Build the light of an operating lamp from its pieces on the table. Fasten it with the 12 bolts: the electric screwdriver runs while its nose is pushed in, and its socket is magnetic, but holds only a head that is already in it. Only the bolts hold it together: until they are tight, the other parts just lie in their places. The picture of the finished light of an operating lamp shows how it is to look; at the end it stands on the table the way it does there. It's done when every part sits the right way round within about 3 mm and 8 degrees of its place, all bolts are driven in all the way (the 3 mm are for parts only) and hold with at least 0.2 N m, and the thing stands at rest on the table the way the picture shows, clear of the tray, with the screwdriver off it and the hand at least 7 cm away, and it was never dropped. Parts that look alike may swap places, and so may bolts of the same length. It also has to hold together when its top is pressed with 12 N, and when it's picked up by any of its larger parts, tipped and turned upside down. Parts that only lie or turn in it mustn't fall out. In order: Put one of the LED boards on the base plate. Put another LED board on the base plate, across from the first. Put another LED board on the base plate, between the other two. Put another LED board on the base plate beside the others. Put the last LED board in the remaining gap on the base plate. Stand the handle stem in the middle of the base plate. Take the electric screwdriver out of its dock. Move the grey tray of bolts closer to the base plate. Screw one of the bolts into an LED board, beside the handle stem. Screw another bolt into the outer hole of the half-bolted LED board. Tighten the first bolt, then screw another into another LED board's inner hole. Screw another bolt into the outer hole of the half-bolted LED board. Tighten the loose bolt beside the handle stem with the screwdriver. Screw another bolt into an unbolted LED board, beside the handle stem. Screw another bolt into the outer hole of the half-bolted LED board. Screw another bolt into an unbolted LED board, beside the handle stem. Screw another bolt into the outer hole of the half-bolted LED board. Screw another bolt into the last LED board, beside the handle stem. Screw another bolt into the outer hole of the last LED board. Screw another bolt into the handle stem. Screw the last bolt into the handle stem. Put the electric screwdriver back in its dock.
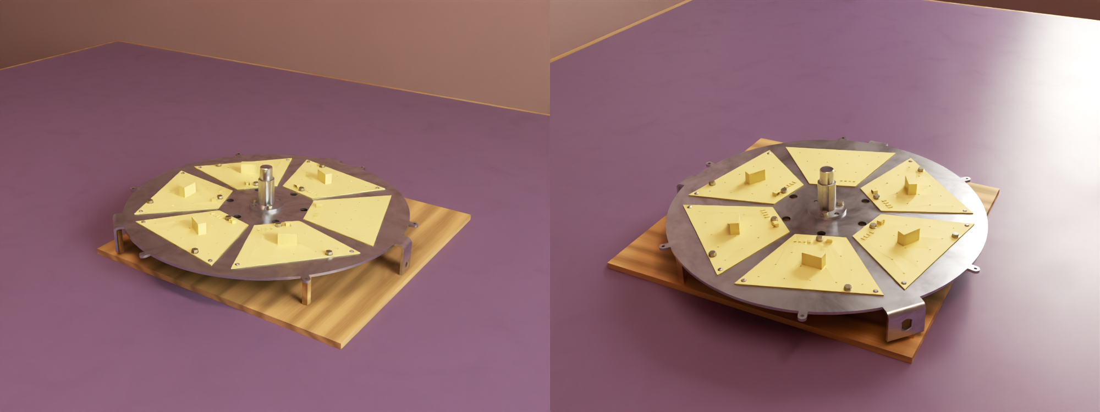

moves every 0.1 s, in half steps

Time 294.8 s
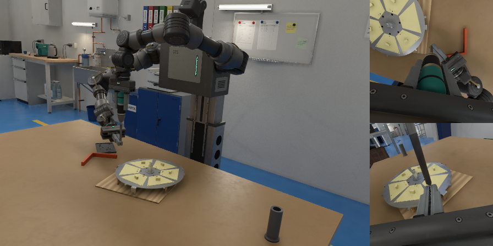C515 R438619579551524417415500448002e383568686 L438577579499600500413499550036e495488561

R503498500 L501500499500566500500
R501498501 L500500500500566500500e501482510
R500496503 L500498500500562500500
R499494501 L501498501500558500500
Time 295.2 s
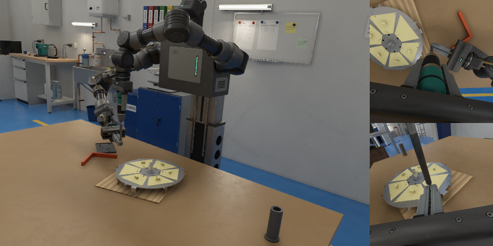C515 R438619579551524417415500448002e383568687 L439577579499600500443500582036e495485562

L503498500500540500500
R499498499 L503498500500502500500
L503498500501462499500
R501498499 L501498501501438499500
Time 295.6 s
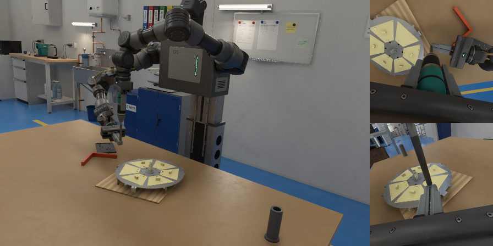C515 R438618579551523417415500448001e383568687 L439577579498600500448500586036e496485562

L501498501501430499500
L501498501501428499500
L501498501503428500500e499514493
L501498501503428500500
